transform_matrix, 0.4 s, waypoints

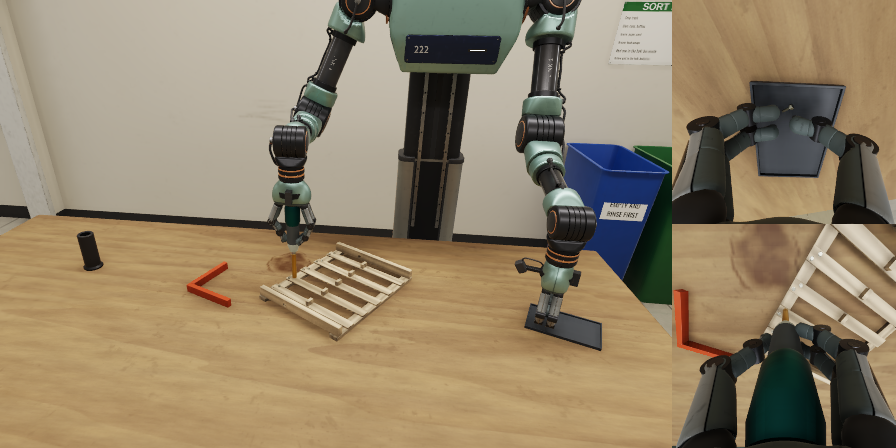R 403 -357 131, 1 -2 -100, -4 100 -2, 21, tips 0 -19 145, 12 20 146, -12 18 145. L 487 228 14, 0 0 -100, -92 38 0, 9, tips 0 14 130, 12 -12 131, -12 -13 131. Base. Camera 1306 -138 605, -90 -11 -43, -13 99 1
right matrix: -0.999 -0.039 0.008 0.403 -0.039 0.999 -0.017 -0.357 -0.007 -0.017 -1.000 0.131; gripper: 0.021; thumb: 0.000 -0.019 0.145; index: 0.012 0.020 0.146; middle: -0.012 0.018 0.145
left matrix: -0.382 -0.924 0.001 0.487 -0.924 0.382 0.005 0.228 -0.005 0.001 -1.000 0.014; gripper: 0.009; thumb: 0.000 0.014 0.130; index: 0.012 -0.012 0.131; middle: -0.012 -0.013 0.131
base: 0.000 0.000 0.000

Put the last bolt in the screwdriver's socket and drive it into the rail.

right matrix: -0.999 -0.038 0.005 0.402 -0.038 0.999 -0.014 -0.357 -0.005 -0.014 -1.000 0.126; gripper: 0.006; thumb: 0.000 0.003 0.134; index: 0.012 0.001 0.140; middle: -0.012 0.003 0.140
left matrix: -0.435 -0.901 0.000 0.489 -0.901 0.435 -0.001 0.228 0.001 0.000 -1.000 0.005; index: 0.012 -0.013 0.130; middle: -0.012 -0.012 0.131
